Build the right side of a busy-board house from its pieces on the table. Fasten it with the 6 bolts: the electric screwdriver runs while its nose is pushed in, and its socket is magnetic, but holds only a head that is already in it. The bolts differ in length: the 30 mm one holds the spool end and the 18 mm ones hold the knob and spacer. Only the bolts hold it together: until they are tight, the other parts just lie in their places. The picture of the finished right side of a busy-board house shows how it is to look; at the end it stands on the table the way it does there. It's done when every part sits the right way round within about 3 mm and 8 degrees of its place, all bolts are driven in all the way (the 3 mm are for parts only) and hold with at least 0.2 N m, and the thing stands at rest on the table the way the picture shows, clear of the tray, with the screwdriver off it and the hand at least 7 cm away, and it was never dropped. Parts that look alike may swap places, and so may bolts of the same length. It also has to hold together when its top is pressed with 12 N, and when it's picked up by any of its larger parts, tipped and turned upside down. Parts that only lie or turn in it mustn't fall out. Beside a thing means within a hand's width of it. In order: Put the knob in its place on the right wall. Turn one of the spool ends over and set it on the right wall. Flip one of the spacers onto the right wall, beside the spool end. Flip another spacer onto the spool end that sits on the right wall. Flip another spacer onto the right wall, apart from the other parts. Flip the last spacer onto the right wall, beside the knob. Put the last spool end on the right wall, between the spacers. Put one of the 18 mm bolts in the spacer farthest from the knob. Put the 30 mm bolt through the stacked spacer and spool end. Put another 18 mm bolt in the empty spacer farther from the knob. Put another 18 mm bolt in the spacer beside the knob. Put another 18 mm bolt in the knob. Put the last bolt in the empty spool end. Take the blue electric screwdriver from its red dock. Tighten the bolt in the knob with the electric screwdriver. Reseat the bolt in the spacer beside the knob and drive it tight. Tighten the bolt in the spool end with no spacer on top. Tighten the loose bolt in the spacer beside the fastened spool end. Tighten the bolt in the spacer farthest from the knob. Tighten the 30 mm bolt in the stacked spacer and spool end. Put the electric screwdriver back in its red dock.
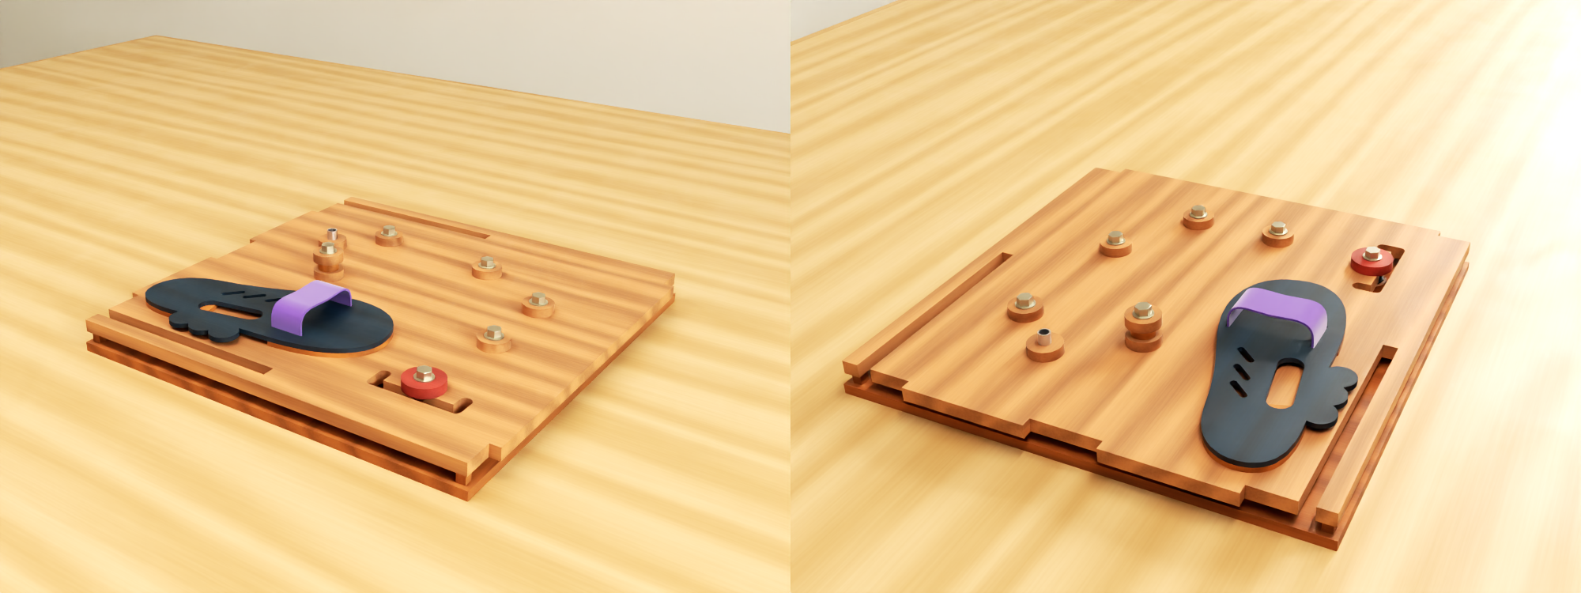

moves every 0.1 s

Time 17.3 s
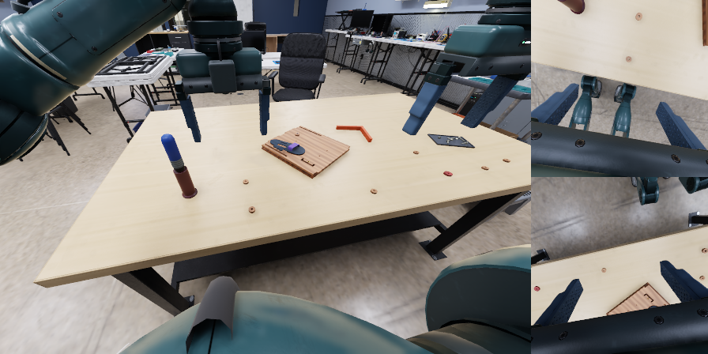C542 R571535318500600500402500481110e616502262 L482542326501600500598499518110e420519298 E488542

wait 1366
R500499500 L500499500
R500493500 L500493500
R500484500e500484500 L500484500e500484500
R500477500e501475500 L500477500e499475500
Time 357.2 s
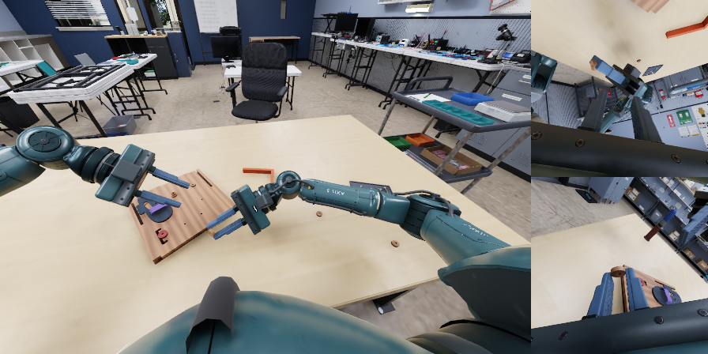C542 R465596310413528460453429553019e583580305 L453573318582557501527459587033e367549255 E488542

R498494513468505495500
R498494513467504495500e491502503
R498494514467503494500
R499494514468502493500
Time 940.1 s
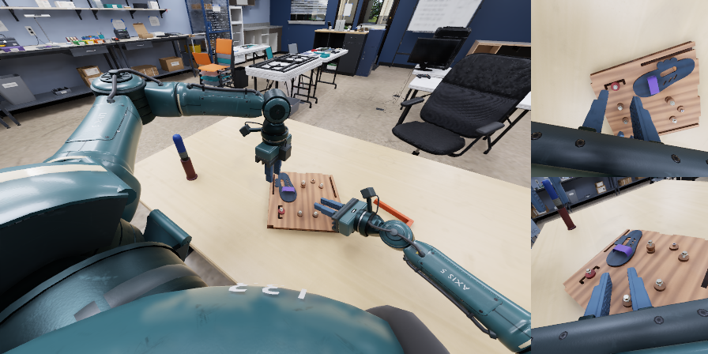C543 R541615341441534573578502562024e600583232 L504594352501600500560499580032e430532343 E535543

R508499492499500499500 L490498506
R517498484496501498500 L480495511500498500500
R526496475493501496500 L468493516500496500500
R533494469491502494500 L460492519500494500500
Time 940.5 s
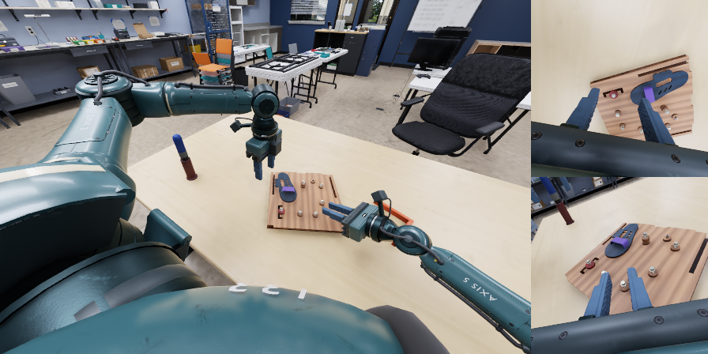C543 R548614334443540572579503561024e607577227 L496593357501600500557499582060e422533340 E535543

R536495466489503493500 L457491520500493501500
R537496466488503492500 L456490521500493501500
R537496466487503492500 L457489521500492500500
R537496467486503491500 L456489521500491500500
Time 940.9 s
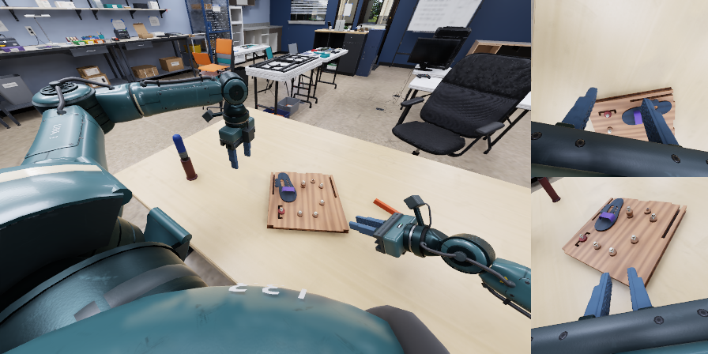C543 R561612321450555567582504557024e617563215 L479589365501600500549499587062e409535333 E535543

R537496467485504491500 L455490520500491501500
R537497467485504491500 L455490520500491501500
R537496466485504490500 L455490521500490500500
R537496465486504490500e505477478 L456490521501490500500
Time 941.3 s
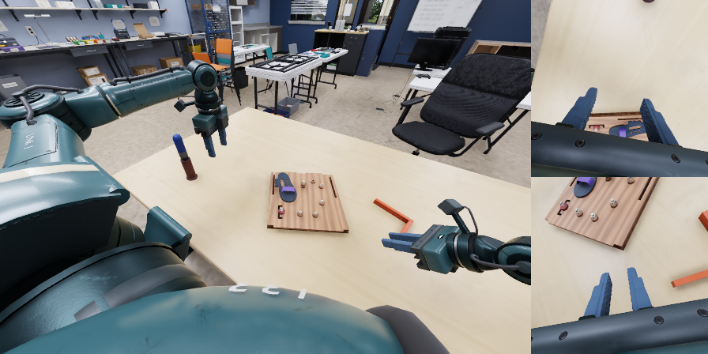C543 R579610304464576554586505550024e620553205 L458584376501600500534500594062e401537327 E535543

R538496464486504490500 L457491521501491501500
R539496464487504491500 L458491521500492501500
R539495464488504492500 L457491522500492500500
R537493466490504492500 L456490522500492500500
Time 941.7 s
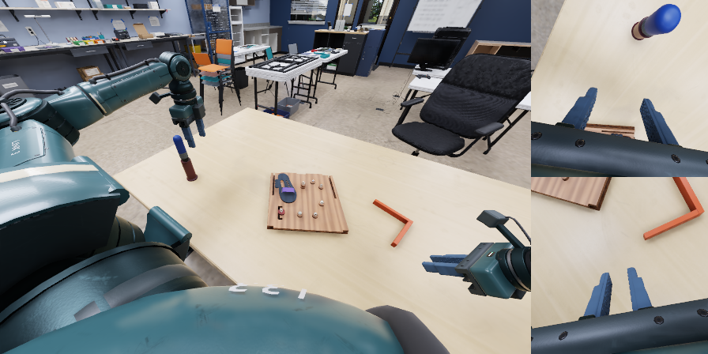C543 R593609290477588542590503544024e621547194 L441581385500600500524499597062e398538324 E535543

R532493471492503494500 L456491522500493501500
R525495478494502496500 L459492521500494501500
R517497485496501497500 L464495518501495501500
R509498490 L472498514
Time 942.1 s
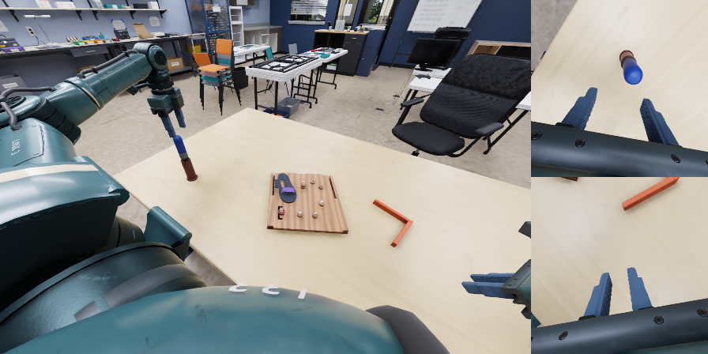C543 R606606278486594532591500540024e620545186 L421577395500600500512500599062e398537325 E535543

R503499495 L483503509
R501500499 L492505505500500500500
hold
L500501501
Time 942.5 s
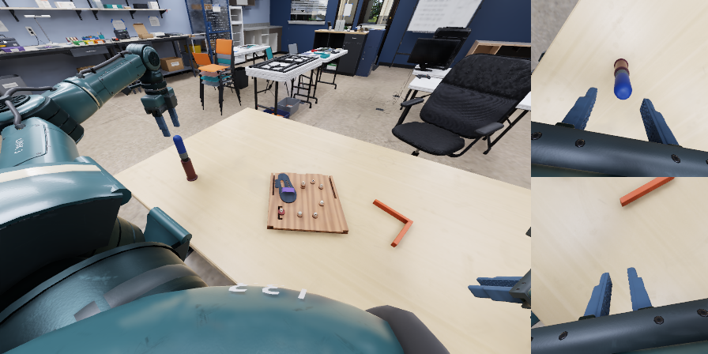C543 R607606277486594532591500540024e620544185 L416579398500600501512499599062e399537326 E535543

hold
L500500500
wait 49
L500502500500500500494
L501510502
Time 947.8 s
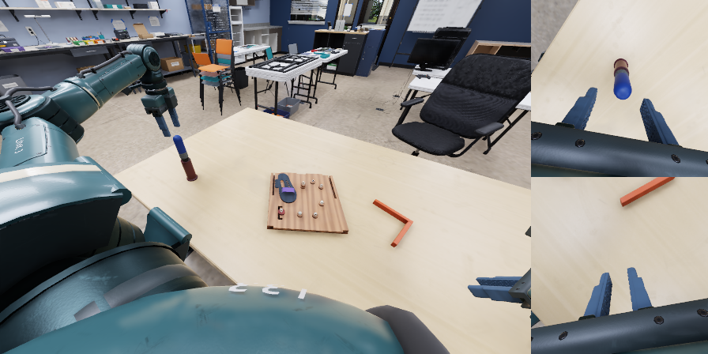C543 R607606277486594532591500541024e620544185 L416579398500600501512499599060e399537326 E535543

L501520503
L502529503
L502534502
L501536501
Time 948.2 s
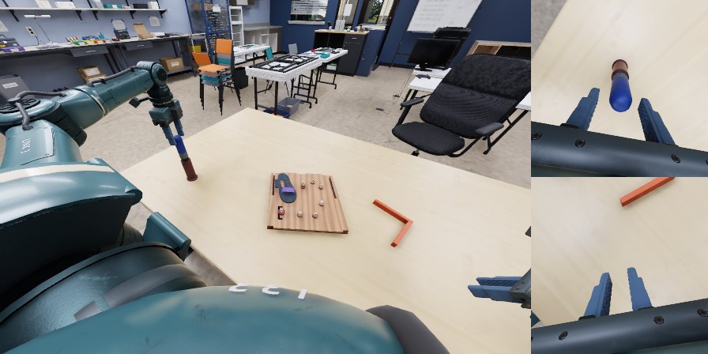C543 R607606277486594532591500541024e620544185 L417590399500600501512499599056e400539326 E535543

L500533500
L500525500
L500517501
L500509501
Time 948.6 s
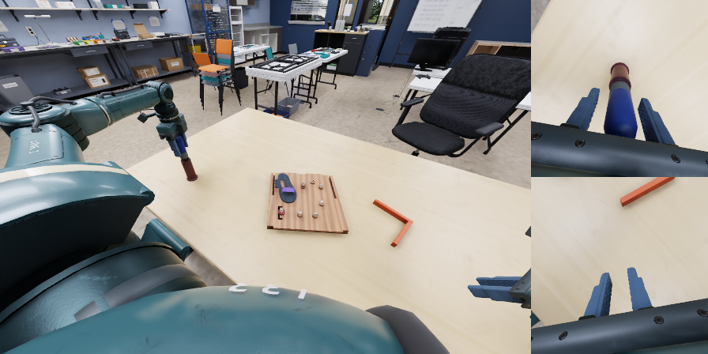C543 R607606277486594532591500541024e620544185 L417602399500600501512499599056e400541326 E535543

L500504501
hold
hold
L500500500500500500460
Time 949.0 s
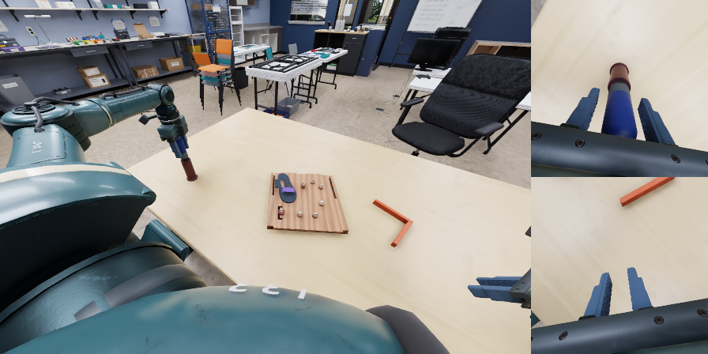C543 R607606277486594532591500541024e620544185 L417603399500600501512499599056e400541326 E535543

L500500500500500500460
L500500500500500500460
L500500500500500500460
L500500500500500500463
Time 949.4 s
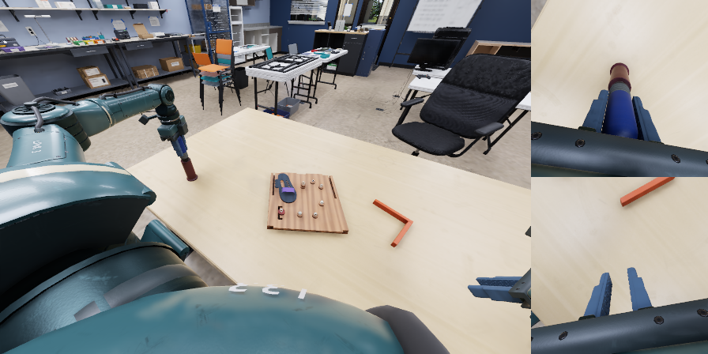C543 R607606277486594532591500541024e620544185 L417603399500600501512499599032e400541327 E535543

hold
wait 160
L500497501
L500488501
L500475501
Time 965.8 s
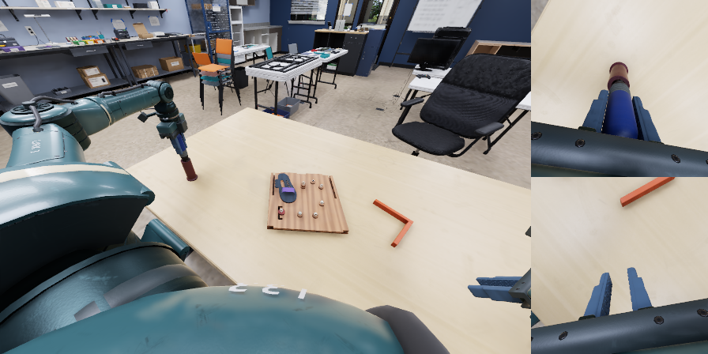C543 R607606277486594532591500541024e620544185 L417600400500600501512499599032e400540326 E535543

L499461500500501500500
L499451501500503500500
L500448501499504499500
L508455496499505499500
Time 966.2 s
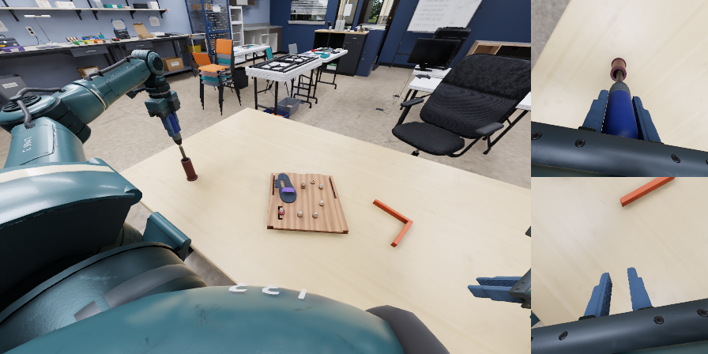C543 R607606277486594532591500541024e620544185 L417579400501600500516500599032e401538327 E535543

L527472486499506499500
L542489478500507499500
L548501475499507498500
L547506475499507498500
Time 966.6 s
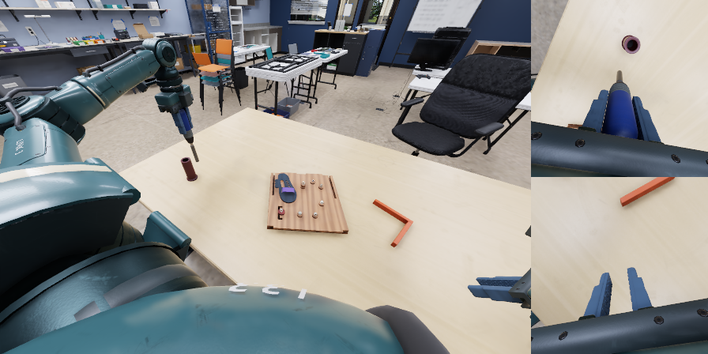C543 R607606277486594532591500541024e620544185 L432575392502600500525500597032e400537326 E535543

L548508475499508498500e499498499
L548509475499508498500
L549511474498508498500
L549511475498508497500
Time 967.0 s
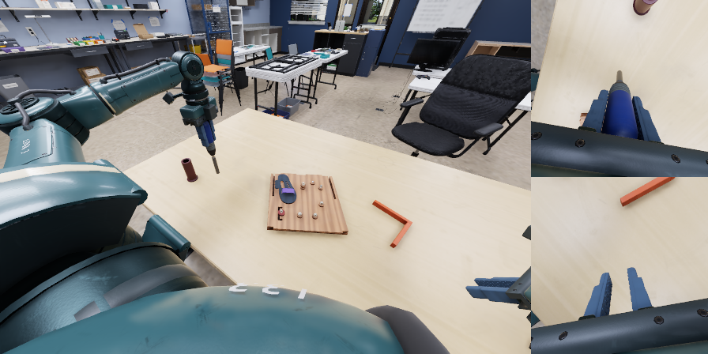C543 R607607277486594532591500541024e620545185 L455581379505600497538501593032e400538327 E535543

L548508475499508497500
L547507475500508498500e512497510
Re500503500 L547507474500508498500
L546508474499507497500e517497513
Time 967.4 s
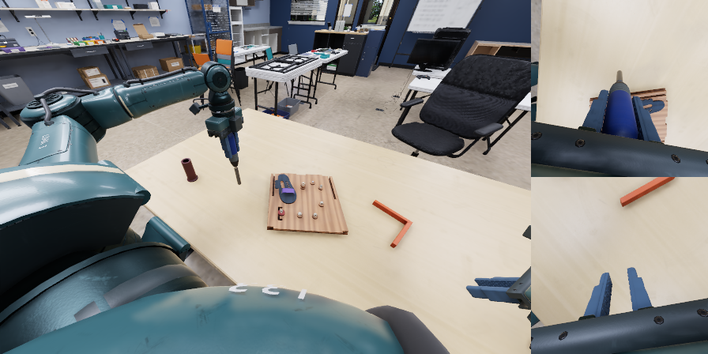C543 R607607277486594532591500541024e620544185 L475584367508600496549500587032e406538331 E535543

Re500503500 L546507474499507498500
L547506475500507498500e524494516
Re500504500 L547508475499506498500
L546506477500505498500e529494515
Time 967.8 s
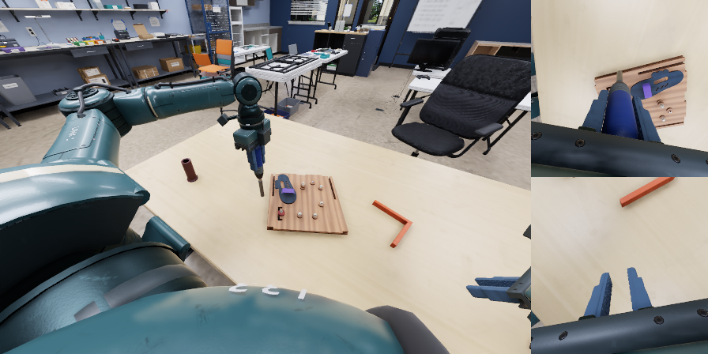C543 R607607277486594532591500541024e620543186 L495587356510599494557499582032e416537338 E535543

L539509479500504499500
L531505485500503499500
L520508490
L511507496
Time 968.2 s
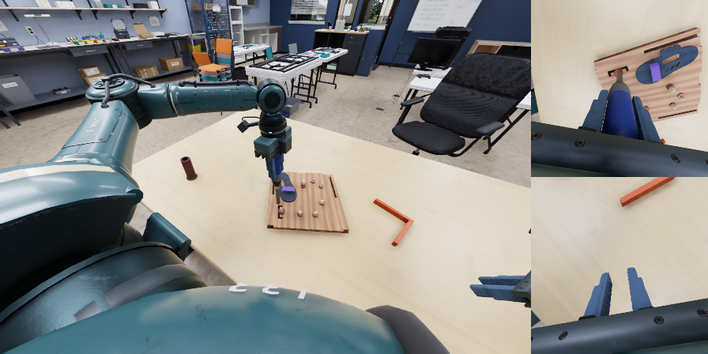C543 R607605277486594532591500540024e620544185 L506589350510599494560499580032e427535342 E535543

L505505499
L501502500
hold
hold
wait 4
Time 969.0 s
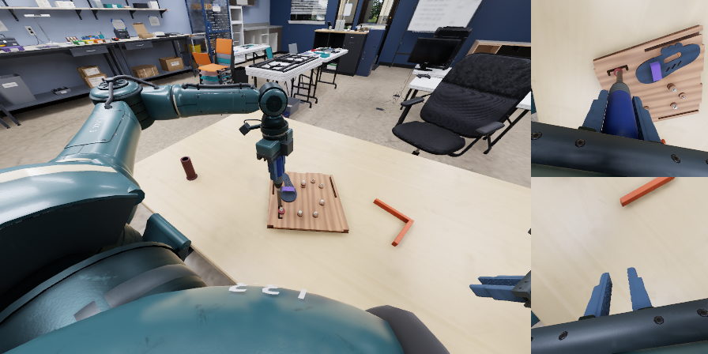C543 R607605277486594532591500541024e620544185 L508591349510599494560499580032e428536342 E535543

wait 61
L500500499
L501501498
L503503497
L503503496
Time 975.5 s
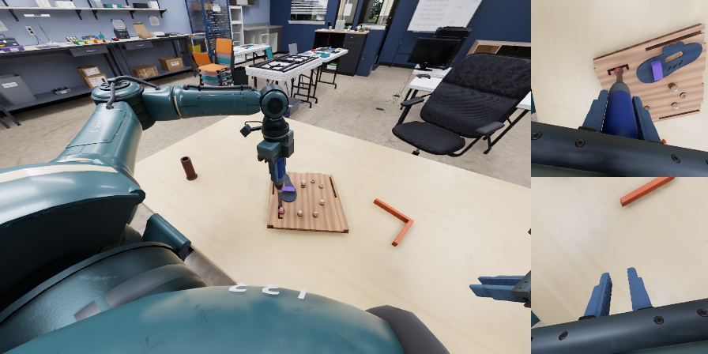C543 R607605277486594532591500541024e620544185 L508591349510599494560499580032e428536343 E535543

L502503497
L501502498
L501502499
L501501500
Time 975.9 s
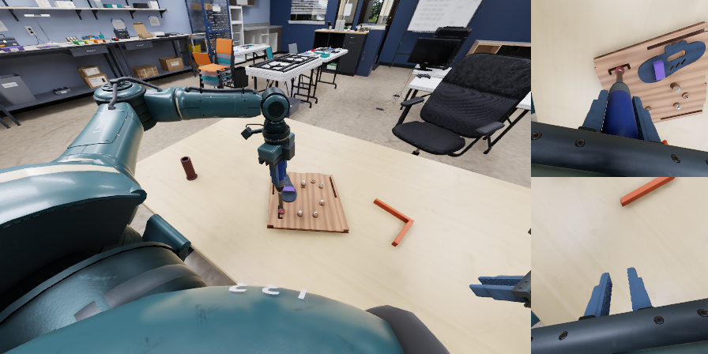C543 R607605277486594532591500541024e620544185 L509593348510599494560499580032e429536343 E535543

L501501501
L500502500
L500502499
L500501499
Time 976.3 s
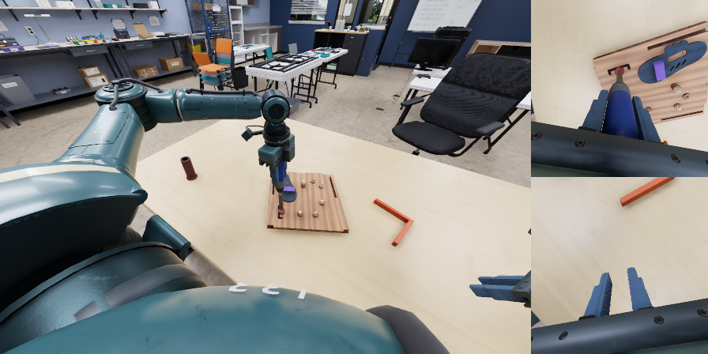C543 R607605277486594532591500541024e620544185 L509594348510599494560499580032e429537343 E535543

L500502500
L500502500
L500503500
L501504500
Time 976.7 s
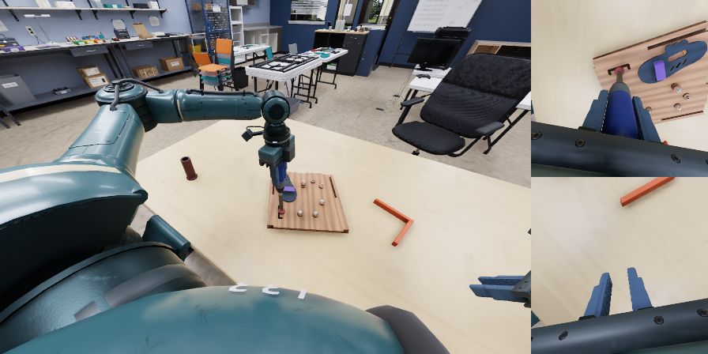C543 R607605277486594532591500541024e620544185 L509594348511599494560499580032e429537343 E535543

L501504500
L500504500
hold
R500500500
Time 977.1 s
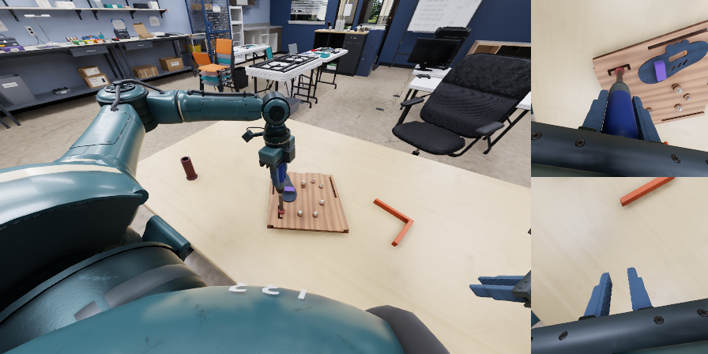C543 R607605277486594532591500541024e620544185 L509595348510599494560499580032e429537343 E535543

L500502500
hold
hold
hold
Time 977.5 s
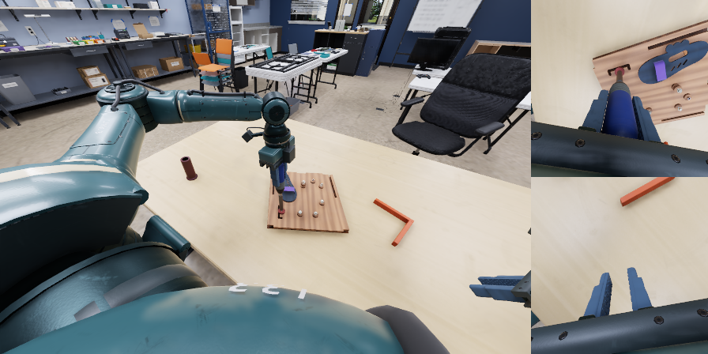C543 R607605277486594532591500541024e620544185 L509595348510599494560499580032e429537343 E535543

hold
hold
hold
hold
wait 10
